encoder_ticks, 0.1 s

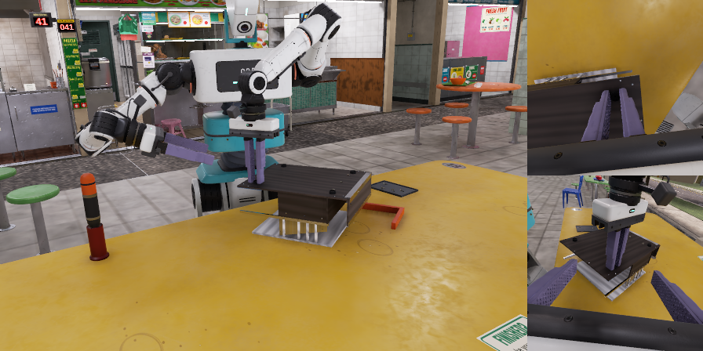R joints 19 55 -9 103 -57 80 -66, 417 -187 239, 4 93 -36, 100 -4 0, 128. L joints 121 -7 -127 86 -49 58 28, 422 -55 157, 0 0 -100, -66 -75 0, 16. Torso joints 350. Base. Camera 1507 -321 500, -93 25 -29, 27 96 -4
2259,2672,1945,3221,1400,2960,1294,128,3429,1966,601,3026,1490,2706,2370,16,350,0,0,2048

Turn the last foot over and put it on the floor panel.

2258,2672,1945,3220,1400,2960,1294,128,3417,1974,612,3030,1467,2711,2384,12,350,0,0,2048
